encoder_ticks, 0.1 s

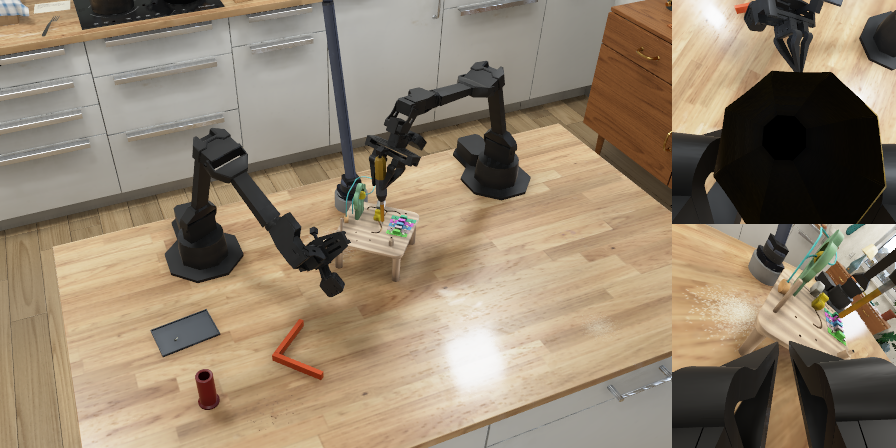R joints 26 17 109 59 83 8, 294 -163 123, -56 68 -48, 35 71 61, 9. L joints 68 19 61 -1 73 1, 265 -32 260, 18 -41 -89, -92 -40 -1, 28. Camera 1589 -671 1310, -73 28 -63, 37 93 -1
2342,2241,3292,2724,2996,2143,9,2823,2265,2745,2037,2877,2065,28

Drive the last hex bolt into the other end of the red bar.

2286,2173,3350,2657,2968,1951,10,2815,2234,2789,2044,2865,2048,23
